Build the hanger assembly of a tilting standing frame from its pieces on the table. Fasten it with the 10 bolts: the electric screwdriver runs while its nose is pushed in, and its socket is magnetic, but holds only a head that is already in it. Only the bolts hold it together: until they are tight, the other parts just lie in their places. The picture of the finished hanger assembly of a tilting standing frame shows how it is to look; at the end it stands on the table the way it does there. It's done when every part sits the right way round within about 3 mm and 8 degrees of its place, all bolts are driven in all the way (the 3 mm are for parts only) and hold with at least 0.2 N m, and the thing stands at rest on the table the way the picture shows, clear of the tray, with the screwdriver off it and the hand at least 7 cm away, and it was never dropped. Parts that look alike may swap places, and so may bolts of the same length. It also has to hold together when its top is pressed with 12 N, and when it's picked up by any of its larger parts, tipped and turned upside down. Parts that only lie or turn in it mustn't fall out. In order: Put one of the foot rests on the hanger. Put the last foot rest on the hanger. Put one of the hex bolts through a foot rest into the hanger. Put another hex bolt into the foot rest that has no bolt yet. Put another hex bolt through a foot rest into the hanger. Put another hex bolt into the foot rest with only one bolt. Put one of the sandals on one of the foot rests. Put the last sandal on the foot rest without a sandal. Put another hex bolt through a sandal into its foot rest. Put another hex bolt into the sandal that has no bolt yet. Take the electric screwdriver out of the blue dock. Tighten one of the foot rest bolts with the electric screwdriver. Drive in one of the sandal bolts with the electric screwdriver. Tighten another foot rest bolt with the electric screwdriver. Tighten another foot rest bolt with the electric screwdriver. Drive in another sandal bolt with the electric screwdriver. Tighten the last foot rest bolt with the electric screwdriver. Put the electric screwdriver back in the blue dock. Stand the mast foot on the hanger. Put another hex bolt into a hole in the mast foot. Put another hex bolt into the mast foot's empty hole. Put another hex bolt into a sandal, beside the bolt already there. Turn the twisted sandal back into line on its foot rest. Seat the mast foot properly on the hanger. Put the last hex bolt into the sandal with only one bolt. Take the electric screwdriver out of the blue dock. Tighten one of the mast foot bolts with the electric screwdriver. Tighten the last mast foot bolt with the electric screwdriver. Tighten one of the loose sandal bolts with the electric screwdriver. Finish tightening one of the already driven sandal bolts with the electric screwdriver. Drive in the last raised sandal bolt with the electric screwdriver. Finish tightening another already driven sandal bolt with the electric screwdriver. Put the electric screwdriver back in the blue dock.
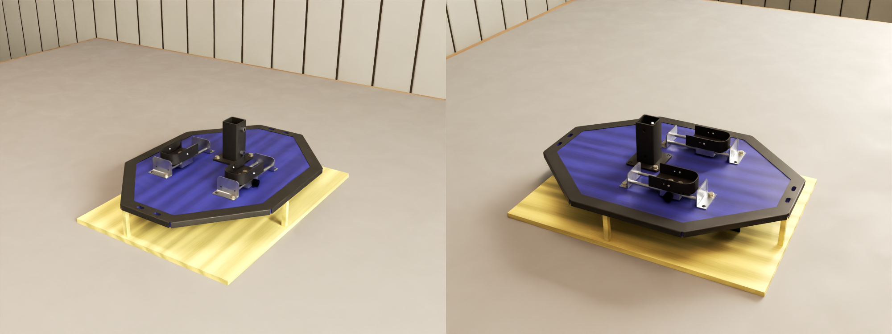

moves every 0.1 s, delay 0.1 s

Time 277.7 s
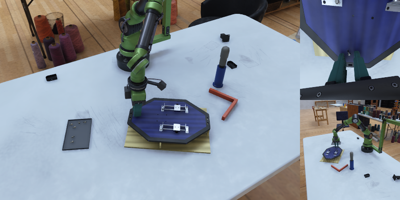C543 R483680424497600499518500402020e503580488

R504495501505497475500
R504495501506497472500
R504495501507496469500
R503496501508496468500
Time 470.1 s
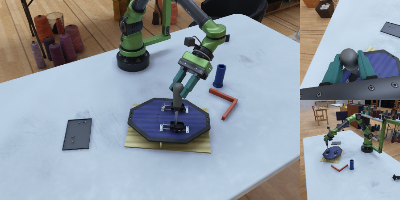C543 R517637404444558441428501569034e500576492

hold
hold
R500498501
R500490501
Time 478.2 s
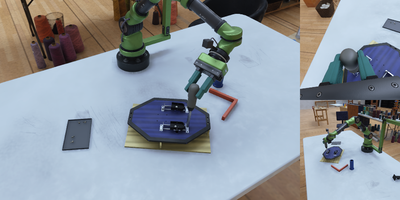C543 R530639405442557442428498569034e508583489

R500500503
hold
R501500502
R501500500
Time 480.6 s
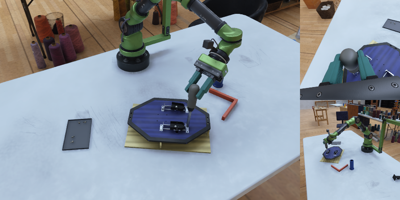C543 R530640406442556441428498569034e509583489

hold
hold
hold
hold
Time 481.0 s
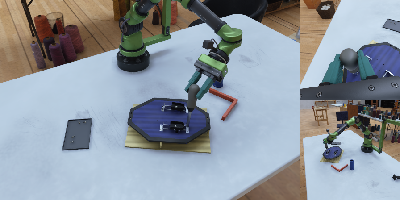C543 R530640406442556441428498569034e509583489

hold
hold
hold
hold
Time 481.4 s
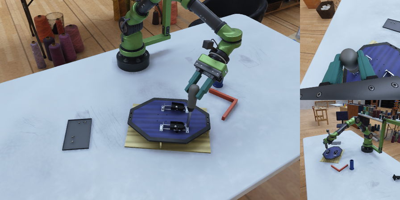C543 R530640406442556441428498569034e509583489

R500507500
hold
hold
hold
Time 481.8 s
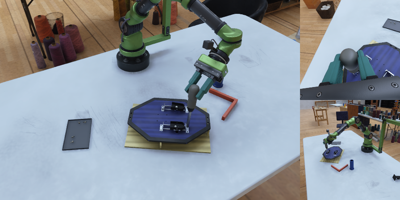C543 R530640406442556441428498569034e509583489

hold
hold
R499507500
hold
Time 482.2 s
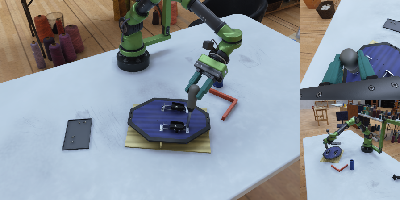C543 R530640406442556441428498569034e509583489

hold
hold
hold
hold
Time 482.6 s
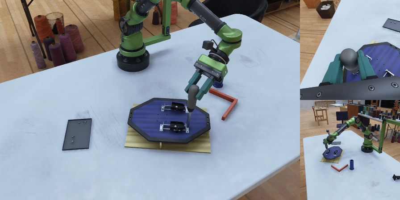C543 R530641406442556441428498569034e509583489

hold
hold
hold
hold
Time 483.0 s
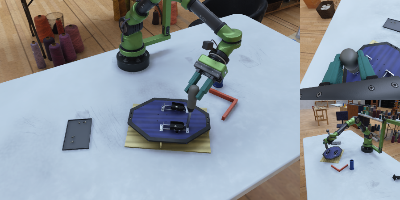C543 R530641406442556441428498569034e509583489

R500507500
hold
hold
hold
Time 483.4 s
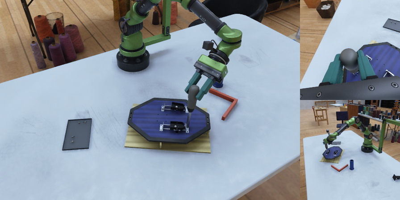C543 R530641405442556441427498568034e509583489

hold
Re523501522
hold
hold
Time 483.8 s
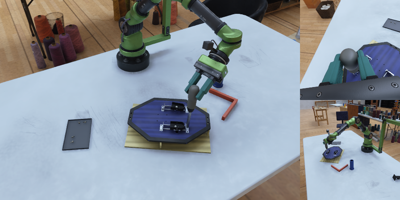C543 R530641405442556441428498569034e512583491

hold
hold
hold
hold
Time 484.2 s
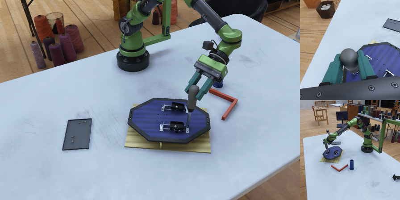C543 R530641406442556441428498569034e515583495

hold
hold
hold
hold
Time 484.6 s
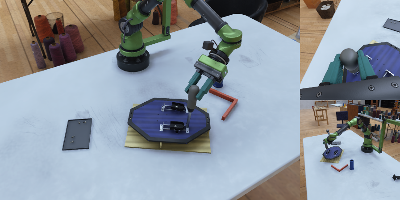C543 R530641406442556441428498569034e515583495

hold
hold
hold
hold
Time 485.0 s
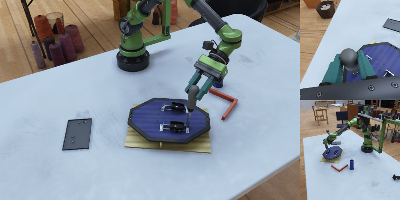C543 R530641406442556441428498569034e515583495

hold
hold
hold
hold
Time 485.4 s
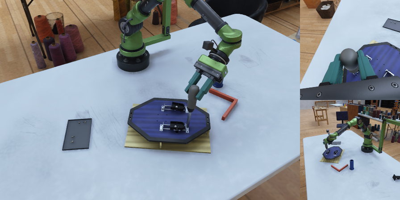C543 R530641406442556441428498569034e515583495

hold
hold
hold
hold
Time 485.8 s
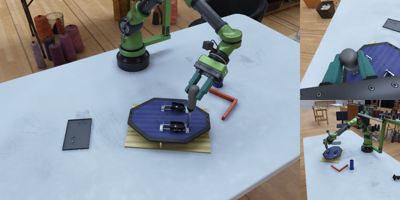C543 R530641406442556441428498569034e515583495

hold
hold
hold
hold
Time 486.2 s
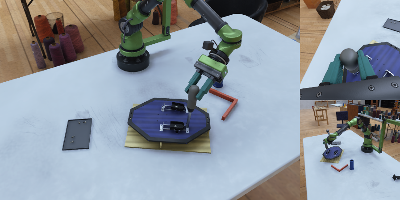C543 R530641406442556441428498569034e515583495

hold
hold
hold
hold
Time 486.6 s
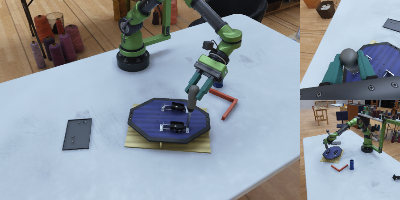C543 R530641406442556441428498569034e515583495

hold
hold
hold
hold
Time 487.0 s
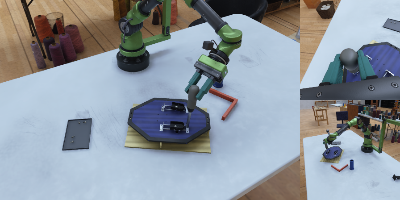C543 R530641406442556441428498569034e515583495

hold
hold
hold
hold
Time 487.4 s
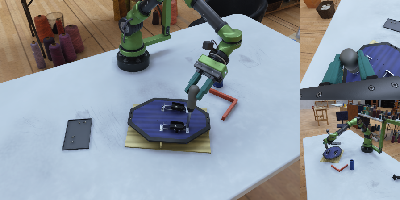C543 R530641406442556441428498569034e515583495

hold
hold
hold
hold
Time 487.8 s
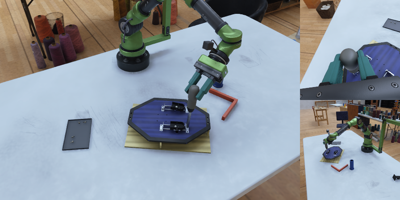C543 R530641406442556441428498569034e515583495

hold
hold
R500504500
R500495500
R500486502
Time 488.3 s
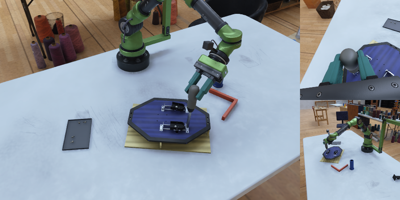C543 R530641406442556441428498569034e515583495

R501481508
R502480517
R504487530
R505494540500500500500
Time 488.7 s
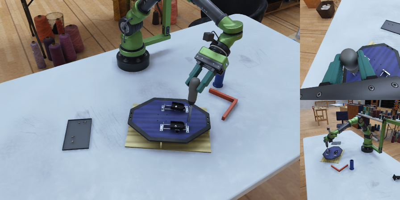C543 R530634409443557441428498569034e513580498

R504498544
R503502540500501499500
R502508527
R501510514
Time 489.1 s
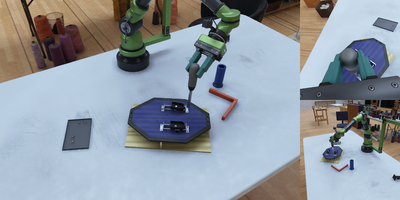C543 R532633426443557441428499569034e509574507

R500506505
hold
hold
hold
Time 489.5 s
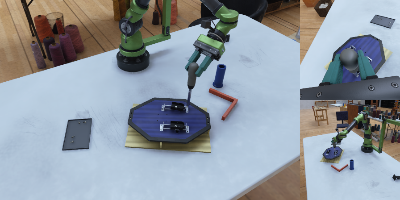C543 R532636430443557441428499569034e509573509

hold
hold
hold
hold
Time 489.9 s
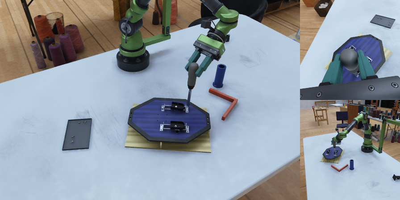C543 R532636430443557441428499569034e509573508

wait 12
R500501501
R499504502
R499506503
R499505502
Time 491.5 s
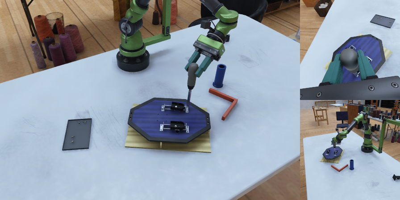C543 R532637430443557441428499569034e509573509

R499504501
R500502499
R500502499
R501502500
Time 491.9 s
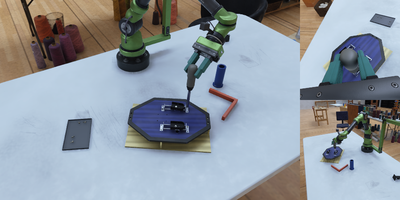C543 R532638431443557441428499569034e509573508

R500502501
R500502502
R499502502
R499502502
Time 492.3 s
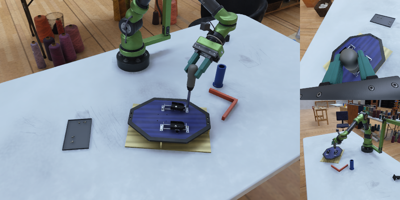C543 R532638431443557441428499569034e509573509

R498502501
hold
R498502499
R499502499
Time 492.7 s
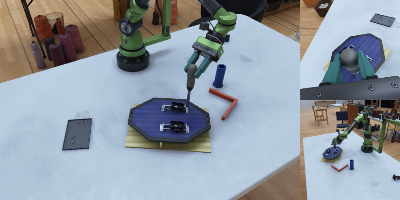C543 R532638431443557441428500569034e509573509

hold
R500502499
R500502500
R499502501
